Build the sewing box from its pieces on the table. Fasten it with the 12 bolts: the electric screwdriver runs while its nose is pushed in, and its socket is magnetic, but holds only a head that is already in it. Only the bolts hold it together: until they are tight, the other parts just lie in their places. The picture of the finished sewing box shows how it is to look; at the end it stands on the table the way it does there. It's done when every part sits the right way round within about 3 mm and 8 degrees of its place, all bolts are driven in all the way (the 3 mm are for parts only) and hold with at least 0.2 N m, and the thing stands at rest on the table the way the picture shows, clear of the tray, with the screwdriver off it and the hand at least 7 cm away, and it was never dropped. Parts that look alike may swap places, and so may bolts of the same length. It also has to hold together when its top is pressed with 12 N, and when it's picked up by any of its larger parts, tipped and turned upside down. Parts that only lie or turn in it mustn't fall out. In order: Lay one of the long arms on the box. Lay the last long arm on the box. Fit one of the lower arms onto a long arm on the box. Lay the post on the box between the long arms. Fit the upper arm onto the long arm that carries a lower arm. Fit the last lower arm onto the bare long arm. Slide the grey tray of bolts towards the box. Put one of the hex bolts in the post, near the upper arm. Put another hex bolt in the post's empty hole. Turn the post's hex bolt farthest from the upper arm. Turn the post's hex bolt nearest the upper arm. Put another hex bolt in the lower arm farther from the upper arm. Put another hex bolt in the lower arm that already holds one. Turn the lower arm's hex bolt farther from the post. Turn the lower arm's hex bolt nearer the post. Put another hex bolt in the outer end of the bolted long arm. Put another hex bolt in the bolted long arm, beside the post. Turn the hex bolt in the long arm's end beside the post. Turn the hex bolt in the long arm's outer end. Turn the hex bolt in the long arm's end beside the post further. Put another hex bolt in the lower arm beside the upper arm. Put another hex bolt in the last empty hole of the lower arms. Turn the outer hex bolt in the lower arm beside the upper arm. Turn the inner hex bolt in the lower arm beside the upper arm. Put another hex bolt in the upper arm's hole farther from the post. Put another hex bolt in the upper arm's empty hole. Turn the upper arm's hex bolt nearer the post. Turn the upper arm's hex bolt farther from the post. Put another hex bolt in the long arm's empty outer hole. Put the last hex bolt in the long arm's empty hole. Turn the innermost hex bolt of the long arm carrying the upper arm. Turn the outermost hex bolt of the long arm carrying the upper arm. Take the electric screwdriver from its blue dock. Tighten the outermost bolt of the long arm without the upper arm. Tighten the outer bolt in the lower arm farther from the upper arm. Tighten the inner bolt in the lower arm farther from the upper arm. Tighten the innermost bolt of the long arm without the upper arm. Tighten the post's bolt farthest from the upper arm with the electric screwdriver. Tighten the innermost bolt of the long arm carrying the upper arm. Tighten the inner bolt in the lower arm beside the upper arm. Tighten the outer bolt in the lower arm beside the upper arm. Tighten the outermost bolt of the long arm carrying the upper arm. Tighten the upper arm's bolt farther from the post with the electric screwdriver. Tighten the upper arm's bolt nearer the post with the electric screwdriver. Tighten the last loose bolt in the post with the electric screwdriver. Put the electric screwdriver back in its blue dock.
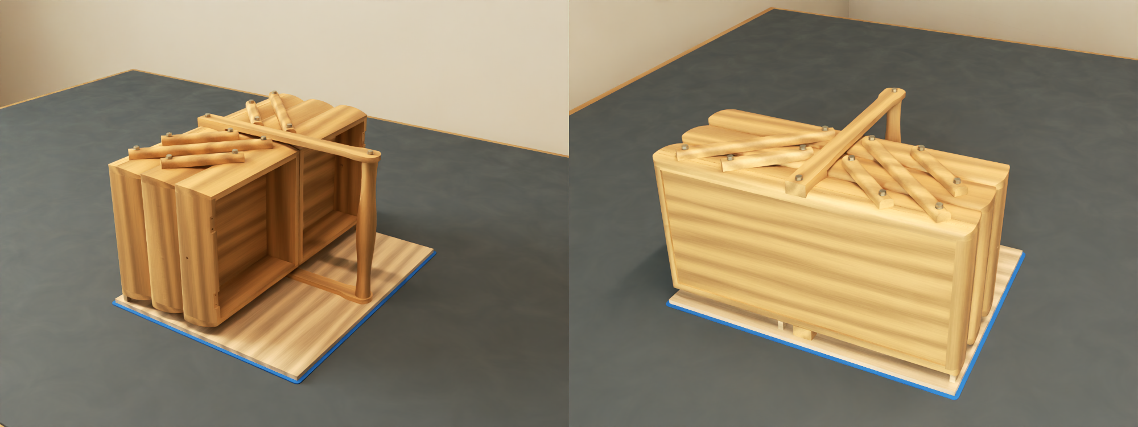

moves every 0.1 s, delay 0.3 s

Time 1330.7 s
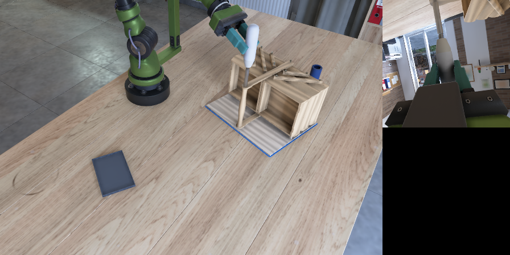C544 R542616452558543430577500563033e438564506

hold
hold
R500503499
hold
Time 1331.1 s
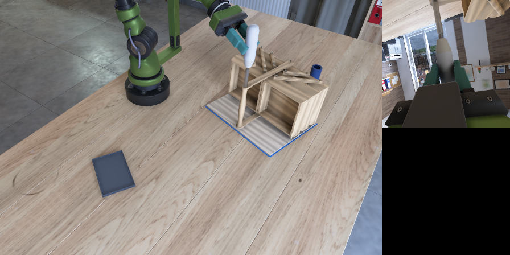C544 R542616452558543430577500563033e438564506

hold
hold
hold
hold
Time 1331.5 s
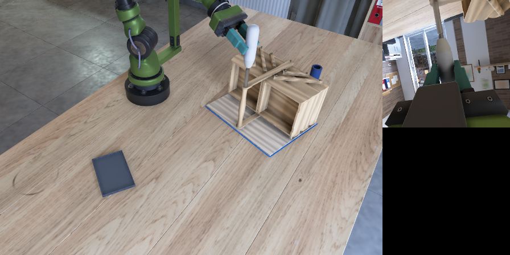C544 R542616452558543431577500564033e438564506

hold
hold
hold
hold
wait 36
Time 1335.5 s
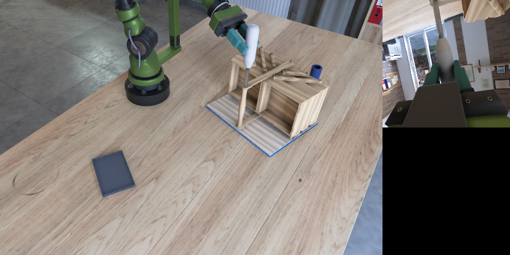C544 R542616452558543430577500563033e438564506

hold
hold
hold
hold
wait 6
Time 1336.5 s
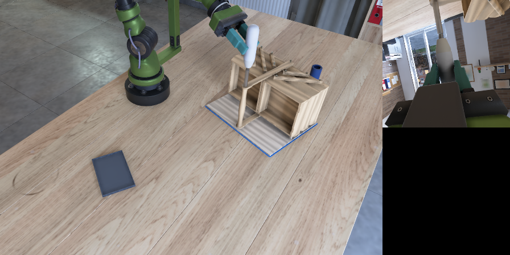C544 R542616452558543430577500563033e438564506

hold
hold
hold
hold
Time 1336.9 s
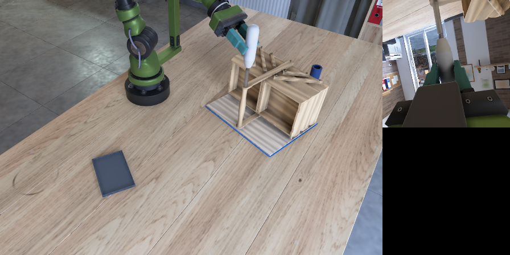C544 R542616452558543430577500563033e438564506

R500500500
R500496500
R500488501
R502479503500499500500
R510478513500496500500
R522489527499491500500
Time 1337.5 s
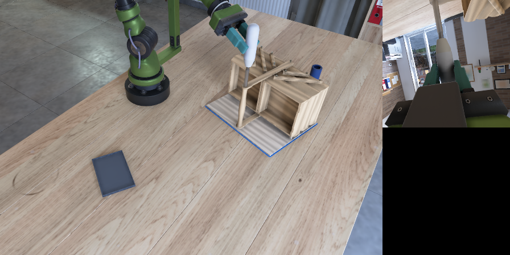C544 R542615452557543430577500563033e437564506

R530497536499488500500
R531500538500487499500
R528500535500488499500
R524501530500490499500
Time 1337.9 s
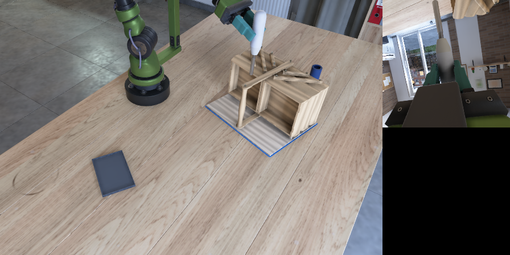C544 R548609460563543435572500570033e437564506

R517504521500493500500
R508507510
R502506503
hold
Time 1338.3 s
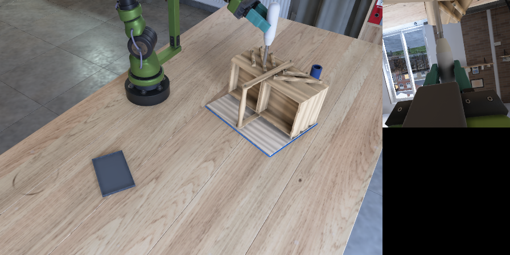C544 R560610474573543446559500580033e443562504

hold
hold
hold
hold
hold
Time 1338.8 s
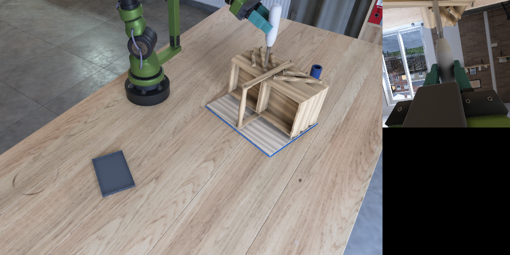C544 R561612475573543447558500581033e445562504

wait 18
R500500500
R501501499
R502503498
R502503499
R501503500
R500502500
R499501500
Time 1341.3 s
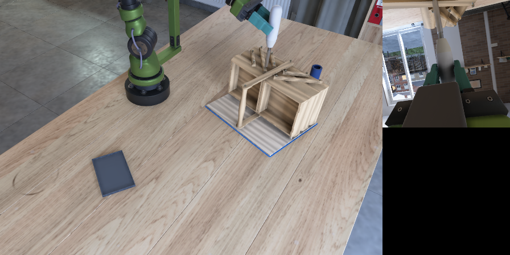C544 R562613475573543447558500581033e446562504

R498501500
R498501501
R498501499
R499501498
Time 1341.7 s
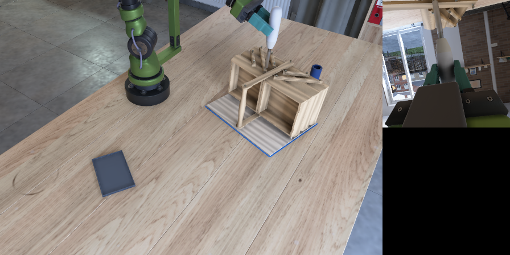C544 R562613475574543447558499581033e446562504

R500501497
R502501497
R503501499
R503501501
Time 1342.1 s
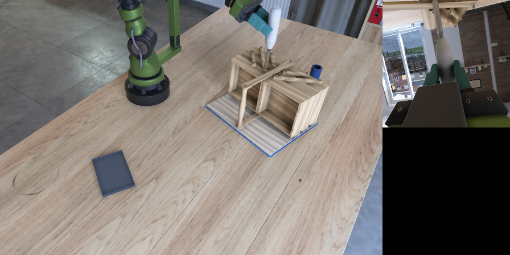C544 R561613474574543448558499581033e446562504

R502501502
R501501503
R500501503
R499501503
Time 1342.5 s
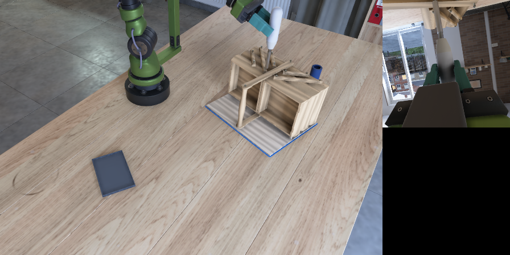C544 R562614474573543447559500581033e447562504

R498501501
R497501500
R499502498
R501502498
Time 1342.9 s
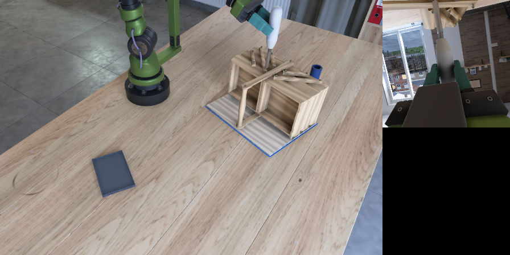C544 R562613475573542447558500581033e447562504

R502503499
R501503499
R500504499
hold
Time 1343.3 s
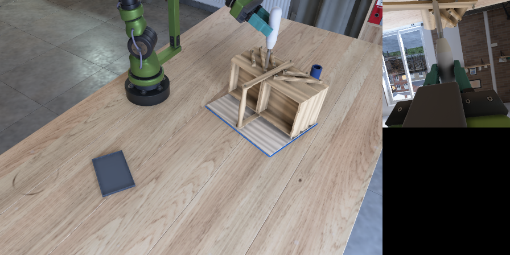C544 R562614475574543447558499581033e446562504

R500504501
R501504501
R501504501
hold
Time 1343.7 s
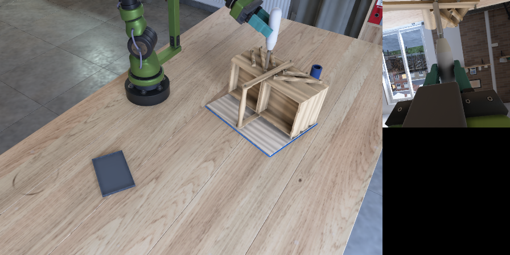C544 R561614474573542447559501581033e447562504

R501504501
hold
hold
hold
